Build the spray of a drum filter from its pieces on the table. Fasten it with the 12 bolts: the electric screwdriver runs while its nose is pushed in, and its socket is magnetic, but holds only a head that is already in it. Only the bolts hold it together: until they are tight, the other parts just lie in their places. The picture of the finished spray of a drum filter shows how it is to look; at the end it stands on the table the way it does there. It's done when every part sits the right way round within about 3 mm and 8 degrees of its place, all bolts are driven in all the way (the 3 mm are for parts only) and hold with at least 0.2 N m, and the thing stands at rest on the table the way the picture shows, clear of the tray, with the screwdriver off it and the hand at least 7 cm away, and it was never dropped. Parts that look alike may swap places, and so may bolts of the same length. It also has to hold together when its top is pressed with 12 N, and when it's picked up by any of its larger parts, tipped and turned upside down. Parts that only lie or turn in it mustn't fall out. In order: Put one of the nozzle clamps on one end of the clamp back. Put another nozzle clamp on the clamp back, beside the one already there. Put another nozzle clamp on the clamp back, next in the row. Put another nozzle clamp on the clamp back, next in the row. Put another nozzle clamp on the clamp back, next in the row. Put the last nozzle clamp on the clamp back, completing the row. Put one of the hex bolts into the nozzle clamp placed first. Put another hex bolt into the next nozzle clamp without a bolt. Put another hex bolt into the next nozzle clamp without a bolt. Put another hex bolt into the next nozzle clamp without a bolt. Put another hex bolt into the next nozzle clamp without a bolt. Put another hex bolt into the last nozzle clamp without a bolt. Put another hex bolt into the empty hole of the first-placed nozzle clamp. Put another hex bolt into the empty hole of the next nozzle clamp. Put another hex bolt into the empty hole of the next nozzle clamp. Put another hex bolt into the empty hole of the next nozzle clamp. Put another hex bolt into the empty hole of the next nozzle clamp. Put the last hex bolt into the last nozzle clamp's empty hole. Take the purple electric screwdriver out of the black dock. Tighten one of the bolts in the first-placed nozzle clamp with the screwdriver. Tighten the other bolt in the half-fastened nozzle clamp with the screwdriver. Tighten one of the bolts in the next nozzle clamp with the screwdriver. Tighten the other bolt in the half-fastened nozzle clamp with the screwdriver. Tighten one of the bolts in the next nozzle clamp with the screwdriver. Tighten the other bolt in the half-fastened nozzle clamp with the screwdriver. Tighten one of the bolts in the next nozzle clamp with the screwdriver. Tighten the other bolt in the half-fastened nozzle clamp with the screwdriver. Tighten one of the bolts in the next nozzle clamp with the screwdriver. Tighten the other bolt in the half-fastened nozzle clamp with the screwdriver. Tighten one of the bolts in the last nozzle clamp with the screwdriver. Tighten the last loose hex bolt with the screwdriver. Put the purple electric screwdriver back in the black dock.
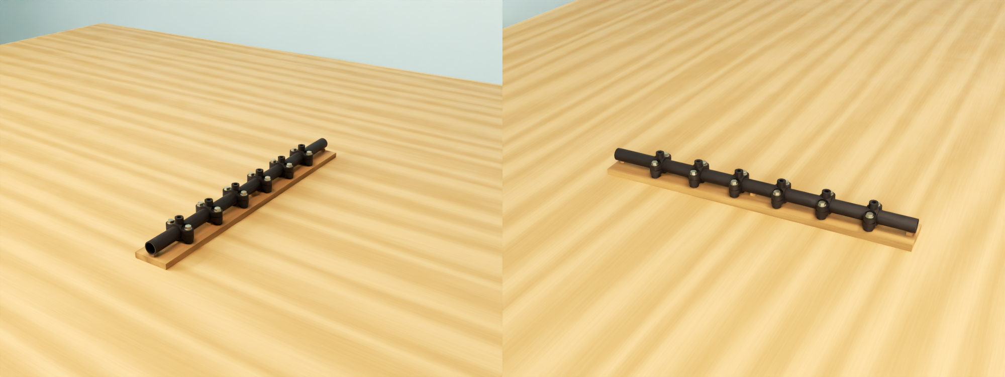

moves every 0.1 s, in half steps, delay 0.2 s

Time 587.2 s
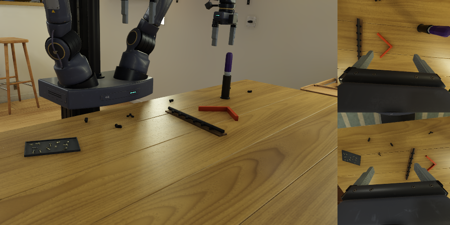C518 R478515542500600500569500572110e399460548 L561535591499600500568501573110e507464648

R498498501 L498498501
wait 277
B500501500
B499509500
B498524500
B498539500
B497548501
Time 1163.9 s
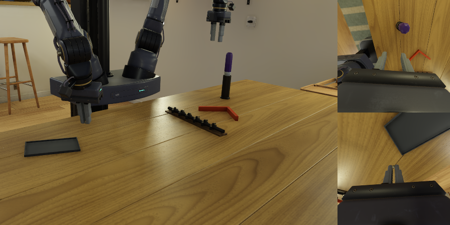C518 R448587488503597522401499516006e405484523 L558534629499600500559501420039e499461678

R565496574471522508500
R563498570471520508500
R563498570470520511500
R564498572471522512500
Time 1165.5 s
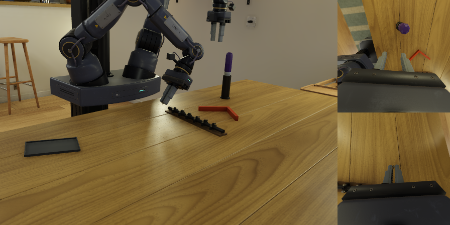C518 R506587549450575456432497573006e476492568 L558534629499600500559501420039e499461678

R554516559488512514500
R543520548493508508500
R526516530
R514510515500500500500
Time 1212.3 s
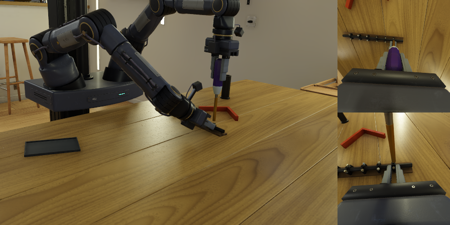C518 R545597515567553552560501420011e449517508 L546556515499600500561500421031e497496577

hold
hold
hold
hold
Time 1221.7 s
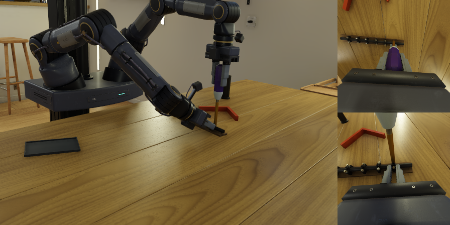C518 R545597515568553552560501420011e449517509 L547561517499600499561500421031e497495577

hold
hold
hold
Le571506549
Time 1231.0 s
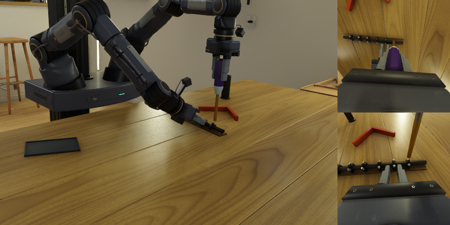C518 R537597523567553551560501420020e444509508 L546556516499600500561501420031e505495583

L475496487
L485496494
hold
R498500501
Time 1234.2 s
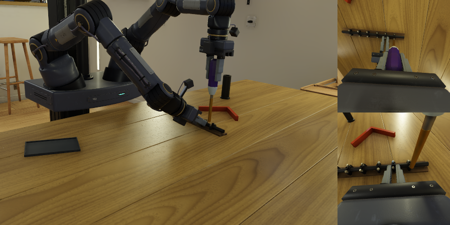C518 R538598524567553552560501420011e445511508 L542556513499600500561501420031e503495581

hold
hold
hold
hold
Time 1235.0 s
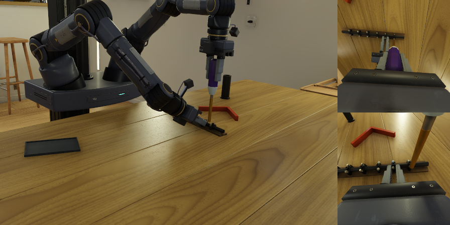C518 R538598524567553552560501420011e445511508 L542556513499600500561501420031e503495581

hold
hold
hold
hold
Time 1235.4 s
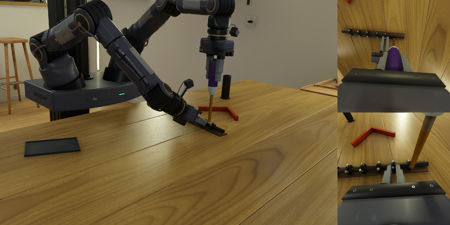C518 R538598524567553552560501420011e445511508 L542556513499600500561501420031e503495581

hold
hold
hold
hold
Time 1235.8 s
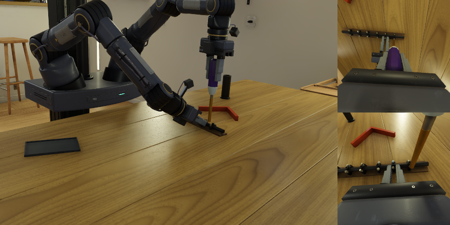C518 R538598524567553552560501420011e445511508 L542556513499600500561501420031e503495581

hold
hold
hold
hold
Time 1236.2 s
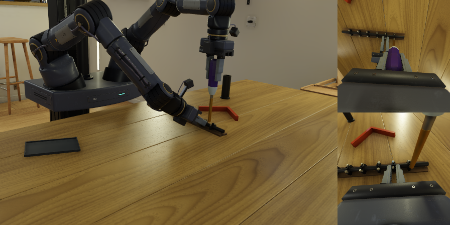C518 R538598524567553552560501420011e445511508 L542556513499600500561501420031e503495581

hold
hold
hold
hold
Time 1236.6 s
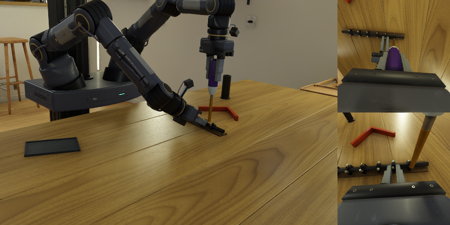C518 R538598524567553552560501420011e445511508 L542556513499600500561501420031e503495581

hold
hold
hold
hold
hold
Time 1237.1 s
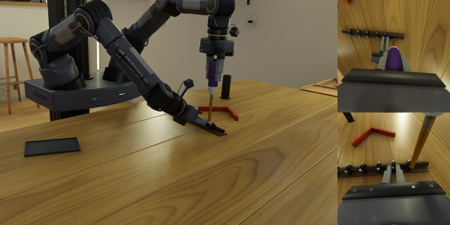C518 R538598524567553552560501420011e445511508 L542556513499600500561501420031e503495581

hold
L501498504
L505500506
L508504507
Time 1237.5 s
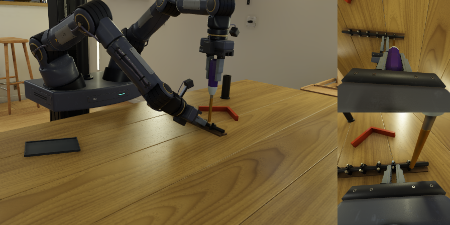C518 R538598524567553552560501420011e445511508 L542556513499600500561501420031e503495581

L507506505
L504506505
L500504503
hold
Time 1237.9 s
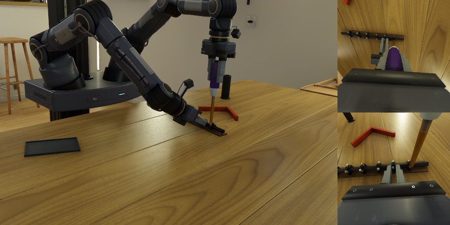C518 R538598524567553552560501420011e445511508 L544557514499600500561500420031e504496581

hold
hold
hold
hold
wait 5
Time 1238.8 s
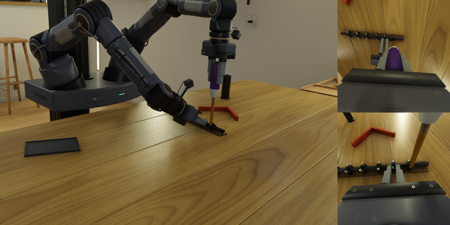C518 R538598524567553552560501420011e445511508 L544558514499600500561500420031e504496581

hold
L498500504
L498506504
L498508501
L498510501
L498506501
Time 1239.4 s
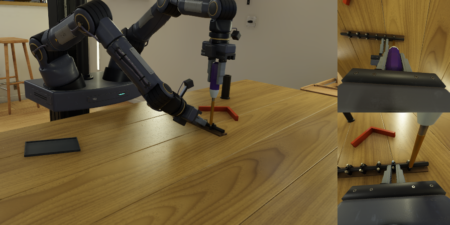C518 R538598524567553552560501420011e445511508 L543559514499600500561500420031e504496582

L498506501
hold
L498506501
hold
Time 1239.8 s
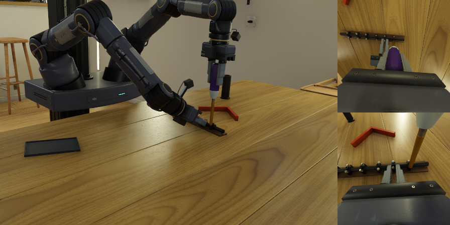C518 R538598524567553552560501420011e445511508 L543559514499600500561501421031e504496581

L498506501
hold
L498506501
hold
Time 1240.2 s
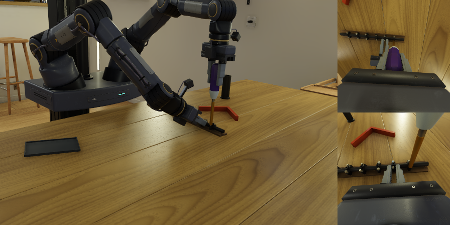C518 R538598524567553552560501420011e445511508 L543559514499600500561501421031e504496581

L500506503
hold
L498506501
L498506501
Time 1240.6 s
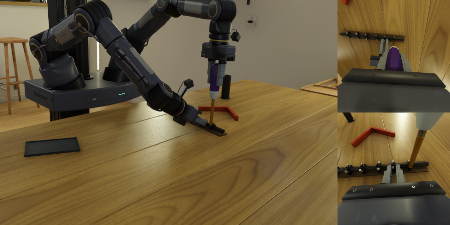C518 R538598524567553552560501420011e445511508 L544560514499600500561501421031e504496582

hold
L498506501
hold
L498508501
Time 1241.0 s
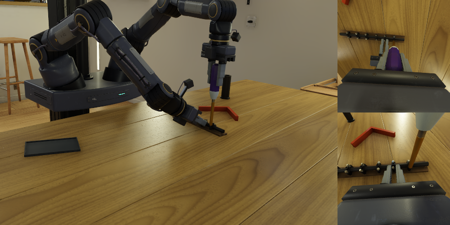C518 R538598524567553552560501420011e445511508 L544560514499600500561501421031e504496581

hold
hold
hold
hold
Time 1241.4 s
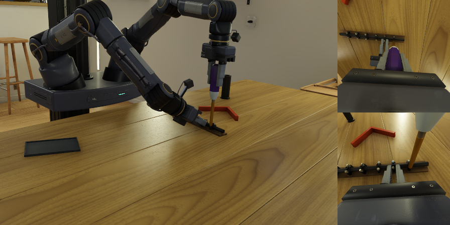C518 R538598524567553552560501420011e445511508 L544560514499600500561501421031e504496581

hold
hold
hold
L498506501
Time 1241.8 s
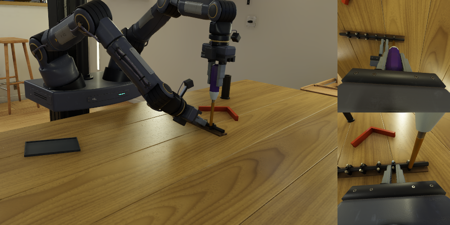C518 R538598524567553552560501420011e445511508 L544560514499600500561501421031e504496581

hold
L498508501
hold
hold
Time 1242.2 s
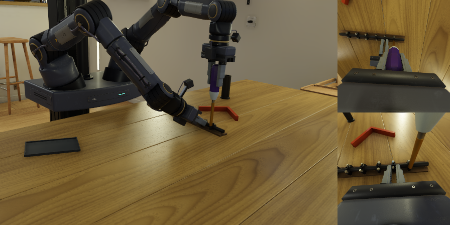C518 R538598524567553552560501420011e445511508 L544560514499600500561501421031e504496581

hold
hold
hold
hold
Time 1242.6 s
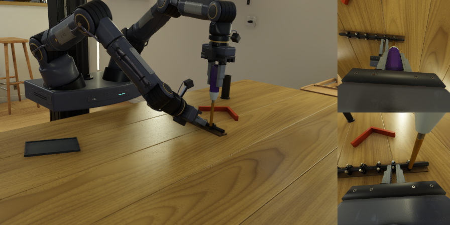C518 R538598524567553552560501420011e445511508 L544560514499600500561501421031e504496581

L498506501
hold
L498508501
hold
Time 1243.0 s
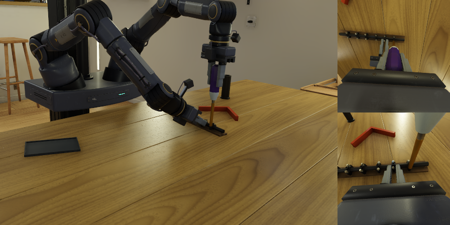C518 R538598524567553552560501420011e445511508 L544561514499600500562501421031e504496581

L498506501
hold
hold
hold
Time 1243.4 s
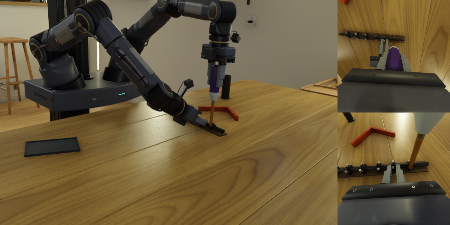C518 R538598524567553552560501420011e445511508 L544561514499600500561501421031e504496581

L498508501
hold
L498506501
hold
hold
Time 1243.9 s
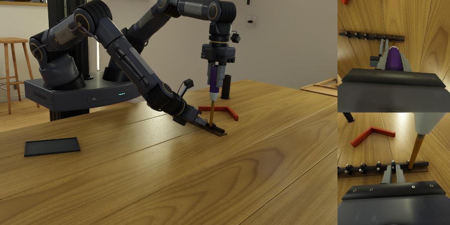C518 R538598524567553551560501420011e445511508 L544561514499600500561501421031e504496581

L498508501
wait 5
Le521510511
hold
L500506503
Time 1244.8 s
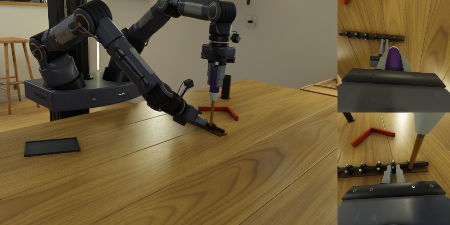C518 R538598524567553552560501420011e445511508 L543561514499600500561501421031e506497582

hold
hold
hold
L498504501
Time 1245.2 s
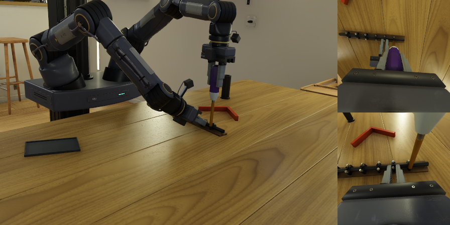C518 R538598524567553551560501420011e445511508 L544561514499600500561501421031e507497583

L498500501
L498496501
L497490502
L497484502
L497476502
